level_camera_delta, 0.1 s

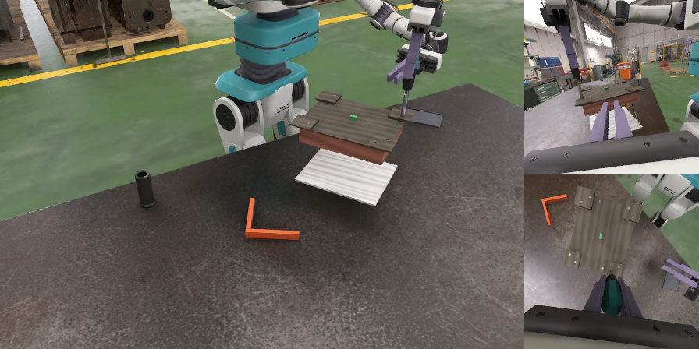R 370 478 1091, -3 100 2, 39 0 92, 27. L 392 582 1276, -69 14 -71, -72 0 69, 13. Base. Camera 802, 0 59 81, 100 0 0

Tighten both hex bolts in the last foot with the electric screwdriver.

R499498501500500501473 L500500500500500500500 B500500500
